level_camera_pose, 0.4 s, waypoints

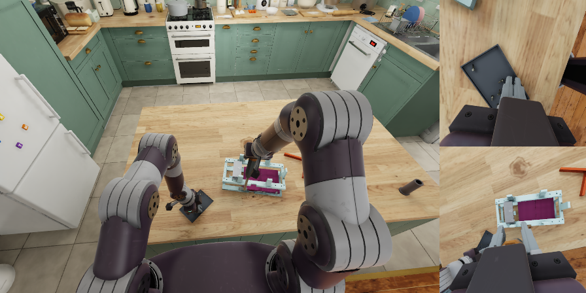R 131 617 468, -7 89 45, 99 10 -5, 35. L -102 884 352, 27 96 3, 13 -1 -99, 6. Base. Camera 915, 0 76 64, 100 0 0
R533654367493589545599510495035 L475721338527596503513499401006 B500500500

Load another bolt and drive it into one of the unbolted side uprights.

R534652370501584554600504492026 L474721337533594497491499400008
